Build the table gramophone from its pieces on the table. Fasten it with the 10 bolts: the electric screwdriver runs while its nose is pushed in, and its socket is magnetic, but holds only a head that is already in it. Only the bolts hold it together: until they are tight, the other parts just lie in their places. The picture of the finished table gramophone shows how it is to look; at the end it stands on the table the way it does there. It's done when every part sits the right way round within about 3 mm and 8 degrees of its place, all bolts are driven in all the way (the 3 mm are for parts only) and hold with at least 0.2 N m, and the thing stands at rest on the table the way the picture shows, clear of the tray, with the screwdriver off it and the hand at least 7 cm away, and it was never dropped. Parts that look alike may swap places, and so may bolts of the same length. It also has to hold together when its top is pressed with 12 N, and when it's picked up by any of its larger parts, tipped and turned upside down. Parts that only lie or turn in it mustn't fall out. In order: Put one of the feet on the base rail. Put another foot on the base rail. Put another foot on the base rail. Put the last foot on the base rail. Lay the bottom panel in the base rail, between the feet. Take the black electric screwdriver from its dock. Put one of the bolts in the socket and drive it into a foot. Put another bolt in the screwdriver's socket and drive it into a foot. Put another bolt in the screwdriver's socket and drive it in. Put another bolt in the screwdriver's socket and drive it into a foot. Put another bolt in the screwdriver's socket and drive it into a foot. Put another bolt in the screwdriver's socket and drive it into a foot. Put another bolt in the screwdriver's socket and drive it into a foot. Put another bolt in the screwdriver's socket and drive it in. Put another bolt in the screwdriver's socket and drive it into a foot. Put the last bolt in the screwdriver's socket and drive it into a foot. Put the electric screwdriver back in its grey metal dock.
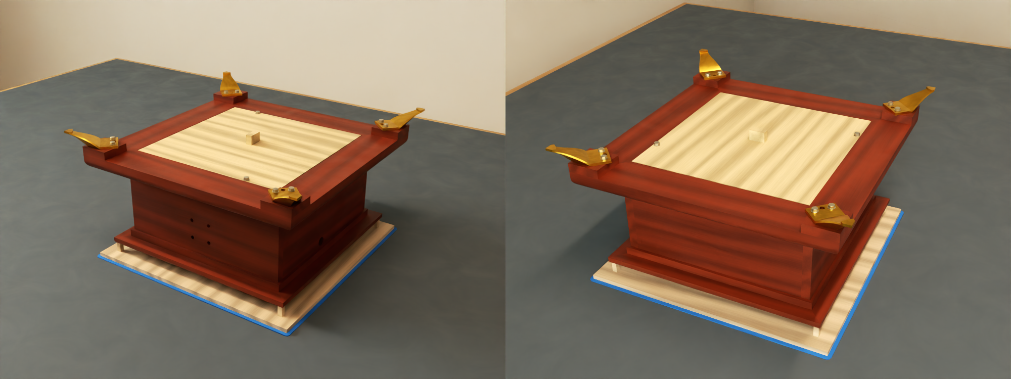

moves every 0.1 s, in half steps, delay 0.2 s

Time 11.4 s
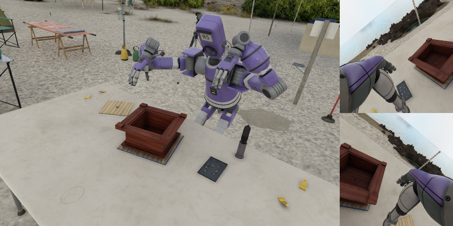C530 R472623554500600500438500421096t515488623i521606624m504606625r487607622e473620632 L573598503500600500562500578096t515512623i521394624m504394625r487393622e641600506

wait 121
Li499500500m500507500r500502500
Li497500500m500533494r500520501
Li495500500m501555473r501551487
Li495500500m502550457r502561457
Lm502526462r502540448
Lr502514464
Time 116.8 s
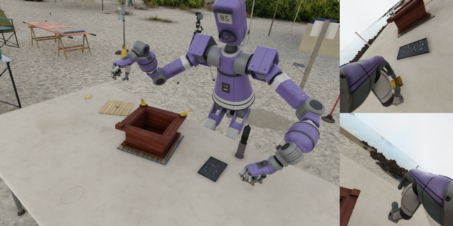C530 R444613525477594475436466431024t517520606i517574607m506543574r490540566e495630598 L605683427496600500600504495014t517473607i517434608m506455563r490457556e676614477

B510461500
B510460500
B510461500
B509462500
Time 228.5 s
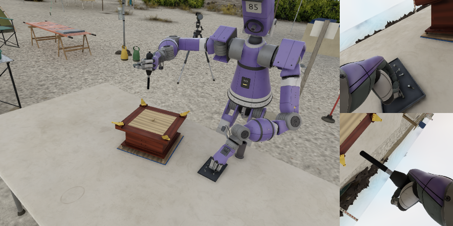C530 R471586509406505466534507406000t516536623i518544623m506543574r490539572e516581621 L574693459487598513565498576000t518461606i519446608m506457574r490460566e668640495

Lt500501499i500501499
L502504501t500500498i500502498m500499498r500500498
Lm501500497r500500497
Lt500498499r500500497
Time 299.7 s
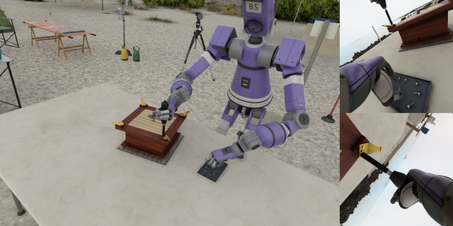C530 R493625458407510464537508407000t512550618i520532617m507541573r490538571e534624570 L572686456483598514597514522003t518466607i518440608m507457574r490460566e669632484

hold
hold
hold
hold
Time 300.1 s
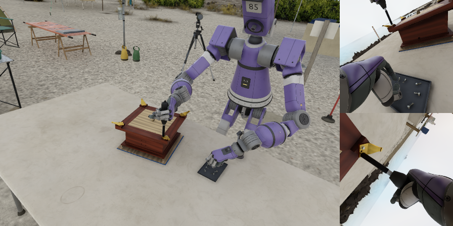C530 R493625457407510464537508408000t512550618i520532617m507541573r490538571e534624570 L572686456483598514597514522003t518466607i518440608m507457574r490460566e669632484

hold
R500510500
hold
hold
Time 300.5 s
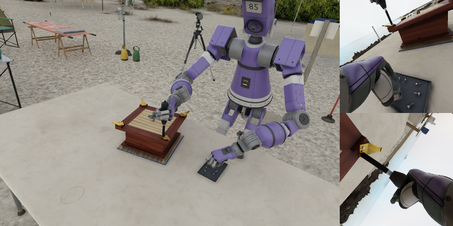C530 R493625457407510464537508408000t512550618i520532617m507541573r490538571e534624570 L572686456483598514597514522003t518466607i518440608m507457574r490460566e669632484

hold
R500508500
hold
hold
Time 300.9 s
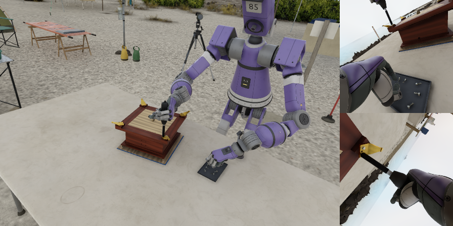C530 R493625457408510463538508408000t512550618i520532617m507541573r490538571e534624570 L572686456483598514597514522003t518466607i518440608m507457574r490460566e669632484

Re546540492
R502506501
R502502501
R500492500
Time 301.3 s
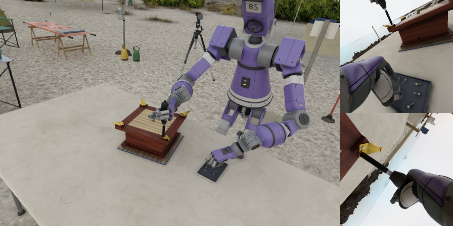C530 R493626457408511463537508408000t512550618i520532617m507541573r490538571e537627569 L572687456483598514597514522003t518466607i518440608m507457574r490460566e669632484

R502486501
R502480501
R502472501
R501478503
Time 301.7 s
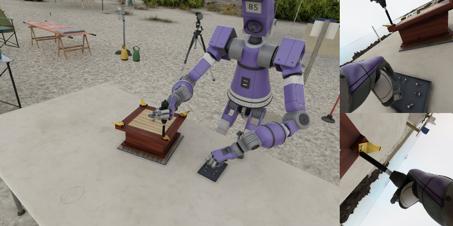C530 R493624458407510464537508407000t512550618i520532617m507541573r490538571e539628569 L572687456483598514597514522003t518466607i518440608m507457574r490460566e670632484

R500490500
hold
hold
hold
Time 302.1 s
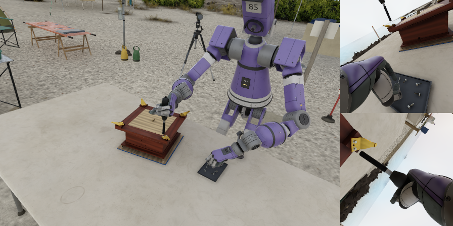C530 R493620458407509464537508407000t512550618i520532617m507541573r490538571e538627569 L572686456483598514597514522003t518466607i518440608m507457574r490460566e670632484

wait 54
Lt500499500i500501500
L493508508
L485516514
L480522519
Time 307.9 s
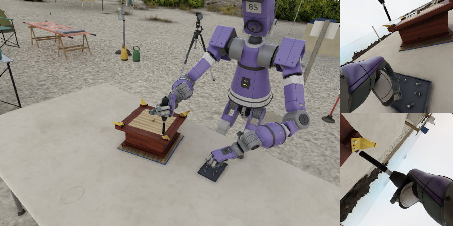C530 R493620458407509464537508407000t512550618i520532617m507541573r490538571e538627569 L572687456483598514597514522003t518466607i518440608m507457574r490460566e669632484

L481522517
L487520511
L494516506
L499510502
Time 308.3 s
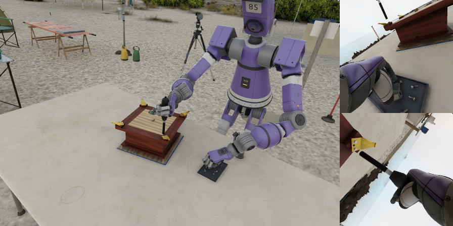C530 R493620458407509464537508407000t512550618i520532617m507541573r490538571e538627569 L568690459483598514597513522001t518465607i518441608m507457574r490460566e666634486

hold
L500502500t500499500
Lt499499500
hold
Lt499500500
hold
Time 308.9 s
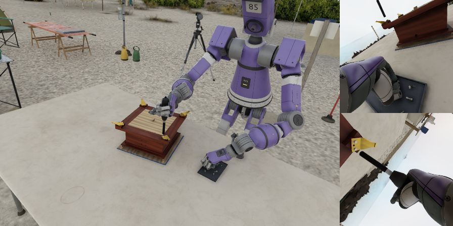C530 R493620458407509464537508407000t512550618i520532617m507541573r490538571e538627569 L567693460483598514597513522000t518464606i518441608m507457574r490460566e665634486

R500498500 Lt500498501i500504500
Lt500497501i500505500
Li501505500
Lt500497500i501505499
Lt500497500
L500502500t500501500i500501500
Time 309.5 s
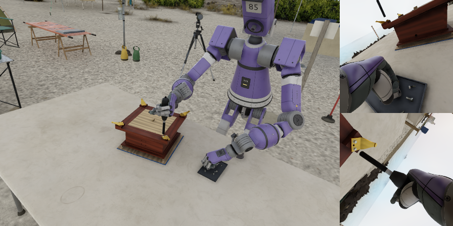C530 R493620458407509464537508407000t512550618i520532617m507541573r490538571e538627569 L567693460483598514597514522000t518461606i519446608m507457574r490460566e665634486

Lt500499498i500502498m500500499r500500499
Lm500500497r500500497
Lt500498499i500503498
Lm500500497r500500497
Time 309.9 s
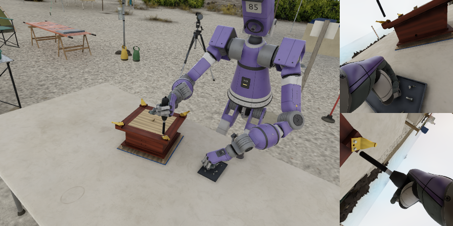C530 R493620458407509464537508407000t512550618i520532617m507541573r490538571e538627569 L567693460483598514597513522000t518461606i519447608m507457573r490460565e665634486

Lt500498500m500500497r500499498
Lr500499498
hold
hold
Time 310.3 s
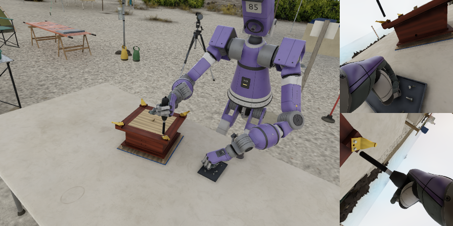C530 R493620458407509464537508407000t512550618i520532617m507541573r490538571e538627569 L567693460483598514597514522000t517461606i519447608m507457569r490459561e665634486

hold
hold
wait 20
R500498500 L500500500
R500486500 L502486501
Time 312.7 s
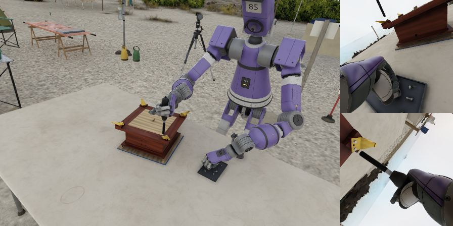C530 R493620458407509464537508407000t512550618i520532617m507541573r490538571e538627569 L567693460483598514597513522000t518461606i519447608m507457569r490459561e665634486

R503472499499500497500 L504470500500496500500
R513458498500498493500 L512458500504480498500e523504508
R524450495499496486500 L522454499507464495500
R546456492499494478500 L530452496512450495500
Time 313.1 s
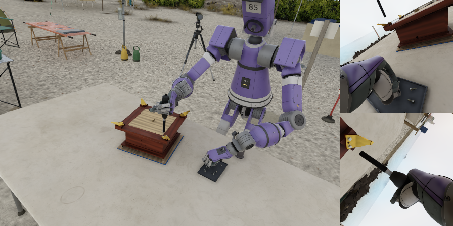C530 R494616458407510464537507407000t512550618i520532617m507541573r490538571e537626568 L568689460483598514596513525000t517461606i519447608m507457569r490459561e666634486

R568476486499492474500 L536456493515444497500
R580486481498492471500 L543454490521444503500
R580494481498492471500 L543452490528446511500
R577504482498490471500 L543454490533454519500
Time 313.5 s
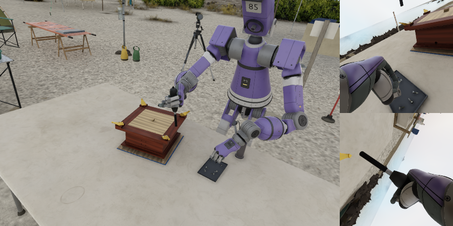C530 R505609455412524459542500409000t512550618i520532617m507541573r490538571e536623565 L575679459479596517580506560000t517461606i519448608m507457569r490459561e673637491

R576514484498490471500 L542454492539460525500
R572524486498492471500 L540458491542468531500
R570534487498492471500 L540464491542474535500
R567542488498492471500 L536468489543482538500
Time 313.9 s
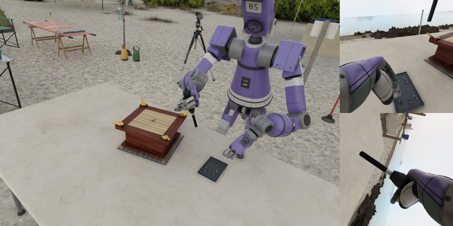C530 R522612451422540453547489413000t512550618i520532617m507541573r490538571e541626561 L583668457457584532556497583000t517461606i519448608m507457569r490459561e682639498

R564548486498492471500e520516502 L531472490543486541500
R561550486498490471500e508510507 L521472491537488540500
R560552488497490473500e512514507 L510472494531492534500
R554544490498492476500e508508507 L491472500521496524500
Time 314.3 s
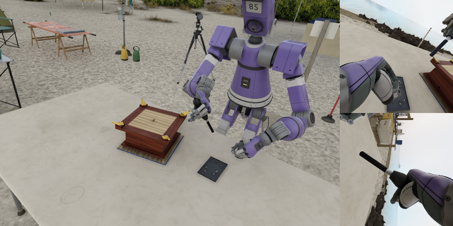C530 R537622448435554447549477416000t512550618i520532617m507541573r490538571e547630560 L590660455431555547546485587000t517460606i519448608m507457569r490459561e691639503

R546538492499494478500e501504505 L476476505513498514500
R531528495498496483500 L471478506
R520522498500496488500 L475484504502500501500
R511506497 L486488501
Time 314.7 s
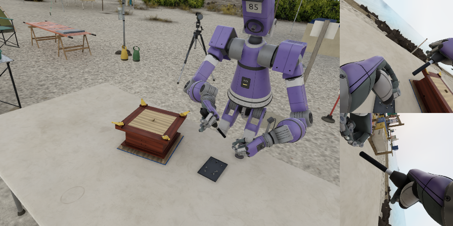C530 R549632446447563443548467419000t512550618i520532617m507541573r490538571e549632561 L587654456422537551547480586000t517460606i519448608m507457569r490459561e690640505

hold
hold
hold
hold
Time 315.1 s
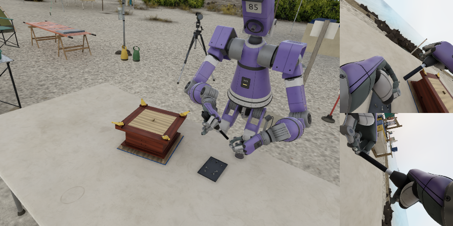C530 R551634445450564442548465420000t512550618i520532617m507541573r490538571e550633561 L584652456422537551547480586000t517460606i519448608m507457569r490459561e688641504

hold
Li500502499
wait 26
L499500502498498499500
L499498502496496500500
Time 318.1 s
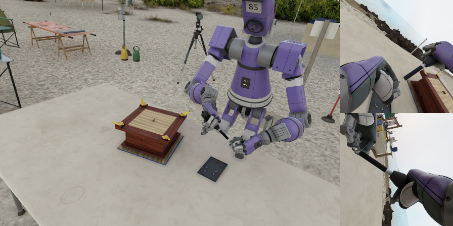C530 R551634445450564442548465420000t512550618i520532617m507541573r490538571e550633561 L584652456422537551547480586000t517460606i519448608m507457569r490459561e688641504

L498496503493492500500
L496496502488488500500
L496496502488488500500
L496496502491490500500
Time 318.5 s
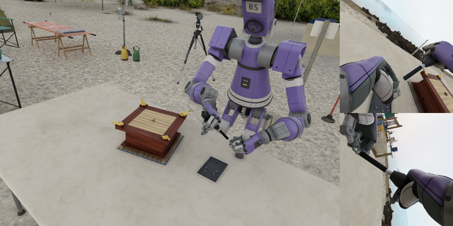C530 R551634445450564442548465420000t512550618i520532617m507541573r490538571e550633561 L584651456421538547544482588000t517460606i519448608m507457569r490459561e688641505

L497498501494494499500
hold
hold
hold
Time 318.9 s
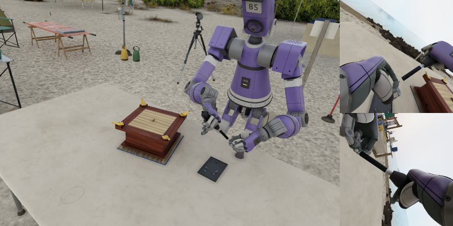C530 R551634445450564442548465420000t512550618i520532617m507541573r490538571e550633561 L583651456418542538537488592000t517460606i519448608m507457569r490459561e687643509

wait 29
L499498502
L498496503
L498494503502502501500
L495494501
L494498499502502501500
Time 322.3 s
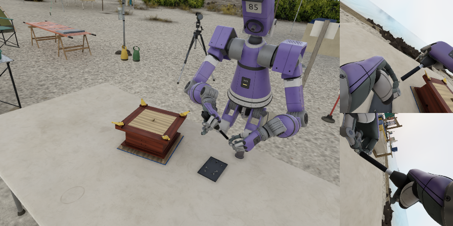C530 R551634445450564442548465420000t512550618i520532617m507541573r490538571e550633561 L583650456418542538537489592000t517460606i519448608m507457569r490459561e687643509

L496496500
L497496501
hold
L498498499
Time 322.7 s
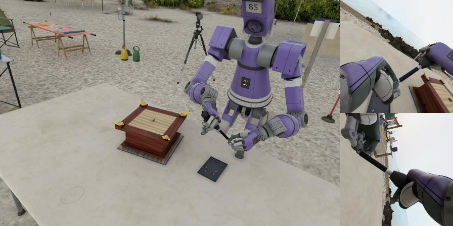C530 R551634445450564442548465420000t512550618i520532617m507541573r490538571e550633561 L582649456418541540538488592000t517460606i519448608m507457569r490459561e687643508

L496498500
hold
L498500499
hold
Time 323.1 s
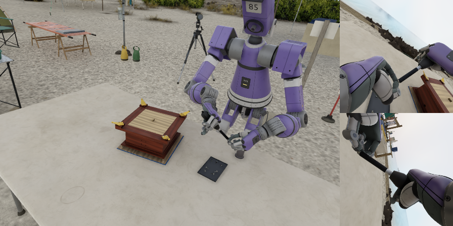C530 R551634445450564442548465420000t512550618i520532617m507541573r490538571e550633561 L581649456418541540538488592000t517460606i519448608m507457569r490459561e686643508

hold
L498500499
L499498497
L501498498502498497500
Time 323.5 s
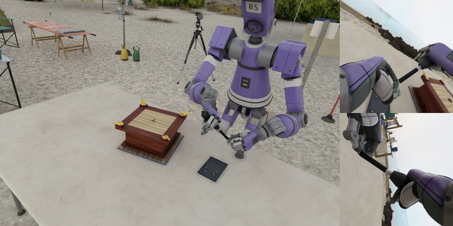C530 R551634445450564442548465420000t512550618i520532617m507541573r490538571e550633561 L581649456418541540538488592000t517460606i519448608m507457569r490459561e686643508

L502500501506496494500
L501500503509492492500
L501500503511488488500t500498499
L501498503511488488500i500502500
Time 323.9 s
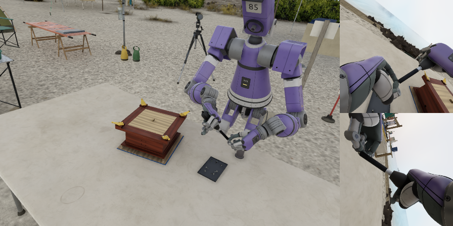C530 R551634445450564442548465420000t512550618i520532617m507541573r490538571e550633561 L581649456418542539536484592000t517461606i519448608m507457569r490459561e685643507

L499498502510490490500
L499498502507492492500
L500498500503496495500
L502502501502498497500
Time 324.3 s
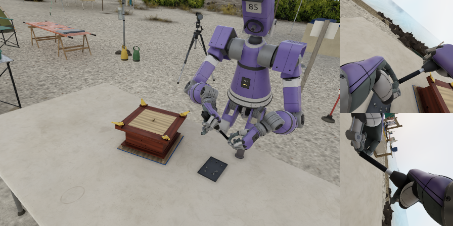C530 R551634445450564442548465420000t512550618i520532617m507541573r490538571e550633561 L581649456419545536527474593000t517461606i519448608m507457568r490459561e682644508

L506508501
L511512501
L513514501
L512514502
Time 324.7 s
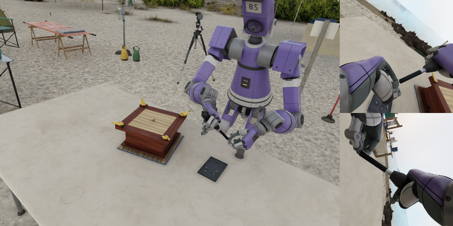C530 R551634445450564442549465420000t512550618i520532617m507541573r490538571e550633561 L582650456419547535524472593000t517461606i519448608m507457568r490459561e682644509

L511510501i501502498
L507508500t500498499
hold
Li500502499
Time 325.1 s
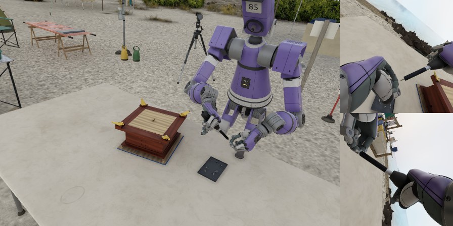C530 R551634445450564442548465420000t512550618i520532617m507541573r490538571e550633561 L585652457419547535524472593000t517460606i519449608m507457568r490459561e684644510

hold
hold
hold
hold
hold
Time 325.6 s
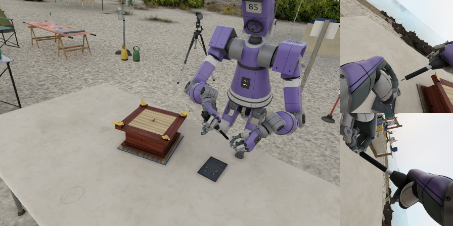C530 R551634445450564442548465420000t512550618i520532617m507541573r490538571e550633561 L585653457419547535524472593000t517460606i519449608m507457568r490459561e685644510

hold
hold
hold
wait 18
R499498502
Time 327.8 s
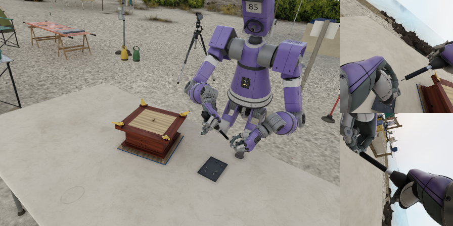C530 R551634445450564442548465420000t512550618i520532617m507541573r490538571e550633561 L585653457419547535524472593000t517460606i519449608m507457568r490459561e685644510

R487492506 L497508501499502502500t501500499i500500499m500500501r500500501
R470486513502500501500 L495518501496502502500t500503500i499496500m499500502r500501503
R444476521 L489530503492504502500t500506500i499492500m499500505r500501505
R423468530502498504500 L483540502486506501500t500506501i499492501m500500505
R414466534503498506500 L477550501480508495500m500500502
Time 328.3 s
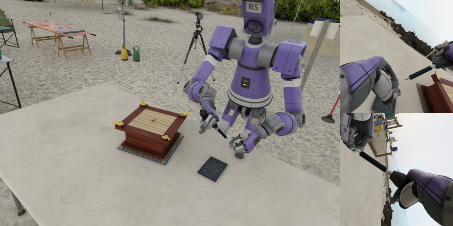C530 R548633446450564442548466420000t512550618i520532617m507541573r490538571e548632563 L584654457419546536526473593000t518460605i519448607m507457569r490459562e685644511

R410468532503502511500 L475556500475508488500m500500501
R409468534503504518500 L474558501472506477500
R411470535505506524500 L476552502471504470500
R412470533505510528500 L477542503470502467500
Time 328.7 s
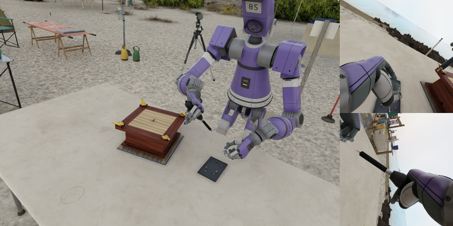C530 R529626453446562443550470419000t512550618i520532617m507541573r490538571e535625569 L580665457423555533530486594003t517466606i518440608m506457574r490460566e682645511

R413470531506512533500 L481538505471502465500
R413474531505514540500 L482532503472500464500
R415480532504516546500 L483528502475500463500
R412490533502518552500 L484526504475500463500e464498491
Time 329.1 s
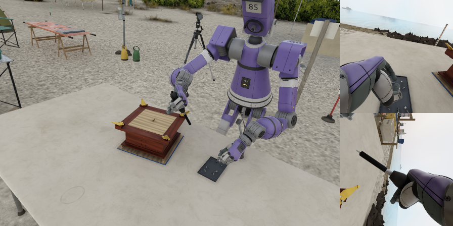C530 R509619460430550449550484415000t512550618i520532617m507541573r490538571e527618576 L575677457440577520531499595003t518466606i518440608m506457574r490460566e674647513

R415498532502520554500 L484522504475498463500e471494479
R436516523501516542500 L487520502478498469500e473494475
R463536513501510526500 L490516501483500474500
R485538505500504512500 L495512501488500481500e481496489
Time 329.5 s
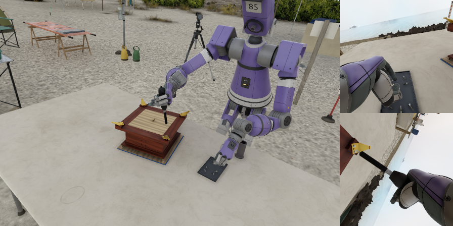C530 R491615467413524458543500410000t512550618i520532617m507541573r490538571e526618581 L573682457461592506532507595003t518466606i518440608m506457574r490460566e665647512

R498534503 L496508502493500489500
R502518501 L497504501497500494500e496496491
R502508501
R500500500501500498500
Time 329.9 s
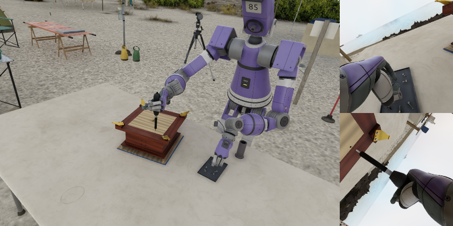C530 R484622470407508464537508407000t512550618i520532617m507541573r490538571e530623582 L571686457478597495533513594003t518466606i518440608m506457574r490460566e661646509

L502500501
hold
R502500501
hold
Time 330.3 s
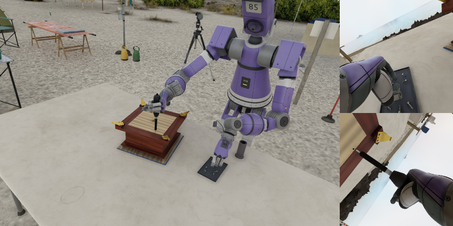C530 R484623470407509464537508407000t512550618i520532617m507541573r490538571e530624582 L571686457479598494533512594003t518466606i518440608m506457574r490460566e661646508

hold
hold
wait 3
R500500500
R497504501
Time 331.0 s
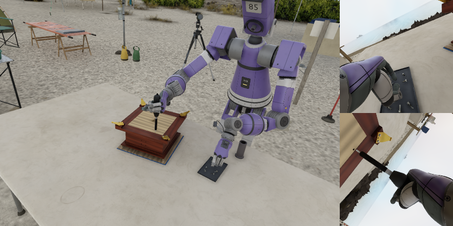C530 R484623470407509464537508407000t512550618i520532617m507541573r490538571e531624582 L571686457479598494533512594003t518466606i518440608m506457574r490460566e661646508

R497506501i502492495
R499506502
R500506500i502491494
R500504500
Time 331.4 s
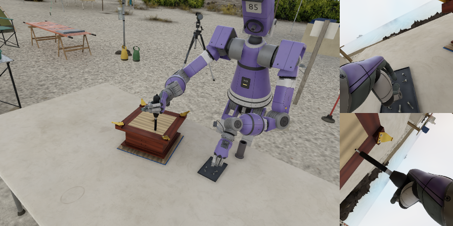C530 R483624470407509464537508407000t512550618i520533617m507541573r490538571e531624582 L571686457479598494533512594003t518466606i518440608m506457574r490460566e661646508

R500502500
R500502500
R501502498
R501502498
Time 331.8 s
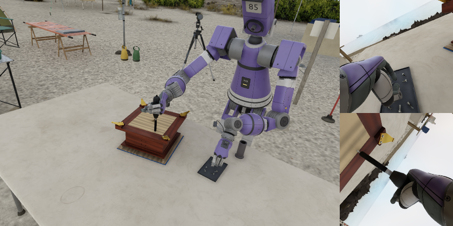C530 R483625470407509464537508407000t512550618i520532617m507541573r490538571e531625582 L571686457479598494533512594003t518466606i518440608m506457574r490460566e661646508

R502502501
R503504502
R501502503
R501502503
